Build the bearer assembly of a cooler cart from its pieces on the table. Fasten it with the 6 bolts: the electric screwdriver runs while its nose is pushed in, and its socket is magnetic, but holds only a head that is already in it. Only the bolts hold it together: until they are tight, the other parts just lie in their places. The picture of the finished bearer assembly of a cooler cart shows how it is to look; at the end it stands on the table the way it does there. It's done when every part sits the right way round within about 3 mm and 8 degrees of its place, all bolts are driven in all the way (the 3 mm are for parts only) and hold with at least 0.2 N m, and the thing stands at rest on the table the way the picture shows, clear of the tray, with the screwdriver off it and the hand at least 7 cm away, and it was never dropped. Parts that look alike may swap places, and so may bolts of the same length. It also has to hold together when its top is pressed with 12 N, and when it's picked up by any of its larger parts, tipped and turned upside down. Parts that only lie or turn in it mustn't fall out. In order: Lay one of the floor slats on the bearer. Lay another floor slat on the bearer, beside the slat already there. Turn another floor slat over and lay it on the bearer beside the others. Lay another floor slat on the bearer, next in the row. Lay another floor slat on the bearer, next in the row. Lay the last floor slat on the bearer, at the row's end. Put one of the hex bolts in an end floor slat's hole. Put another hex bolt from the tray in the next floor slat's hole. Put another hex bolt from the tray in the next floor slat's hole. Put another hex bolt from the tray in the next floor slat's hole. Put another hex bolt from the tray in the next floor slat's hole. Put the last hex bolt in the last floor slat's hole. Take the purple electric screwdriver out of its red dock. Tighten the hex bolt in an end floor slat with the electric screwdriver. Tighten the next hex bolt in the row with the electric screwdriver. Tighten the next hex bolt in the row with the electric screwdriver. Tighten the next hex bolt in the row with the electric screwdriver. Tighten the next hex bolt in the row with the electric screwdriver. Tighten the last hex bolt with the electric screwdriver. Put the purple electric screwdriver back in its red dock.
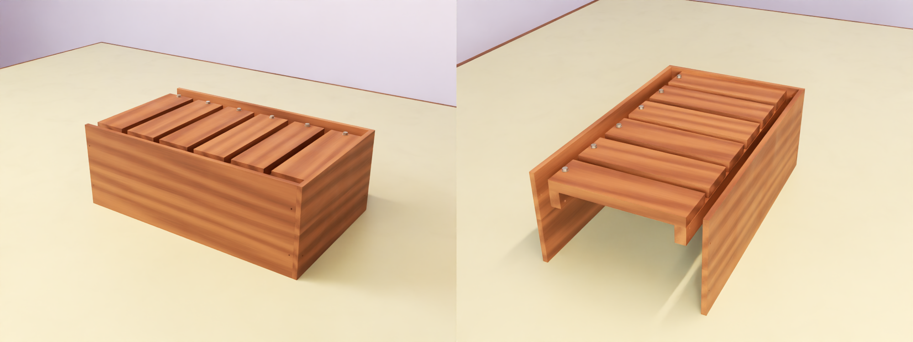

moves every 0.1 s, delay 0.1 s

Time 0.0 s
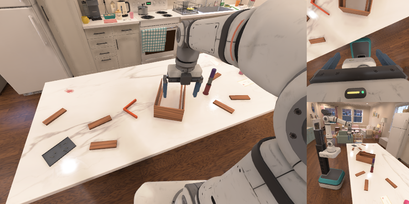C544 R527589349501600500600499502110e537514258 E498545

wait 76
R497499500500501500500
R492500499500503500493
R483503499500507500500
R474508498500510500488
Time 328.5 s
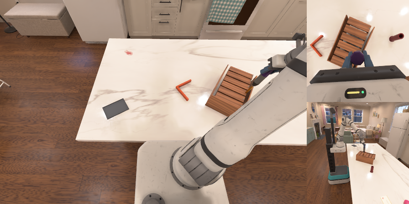C557 R638617367505591540599499489030e572519292 E500558

hold
R500504500
hold
hold
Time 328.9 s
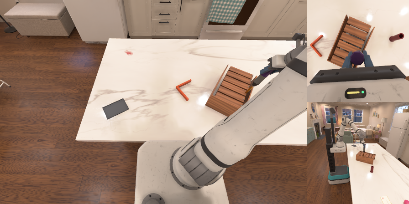C557 R638617367505591540599499489030e572519292 E500558

R500504500
hold
hold
hold
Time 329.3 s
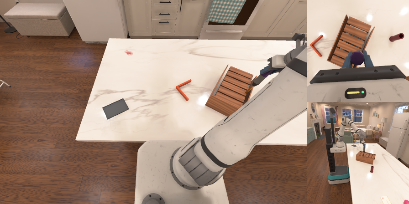C557 R638617367505591540599499489030e572519292 E500558

hold
hold
hold
R500502500
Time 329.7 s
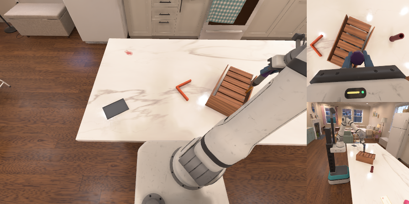C557 R638617367505592540599499490030e572519292 E500558

R502500500499500501500
R507499499500500505500
R514500498500500510500
R520502498501500514500
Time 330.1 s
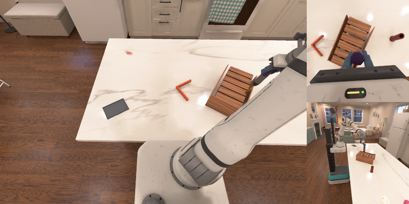C557 R640617366502592540599502490030e574520292 E500558

R523503498501500516500
R525505498501500517500
R525506498502500517500
R521505498502501515500
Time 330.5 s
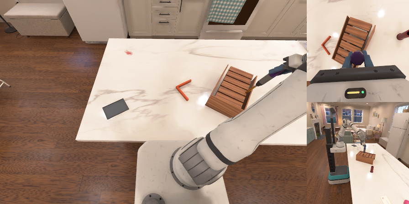C557 R649618365482589541597524490030e588528296 E500558

R516502498501501511500
R508495501
R501490503501500499500
R493485508500500493500
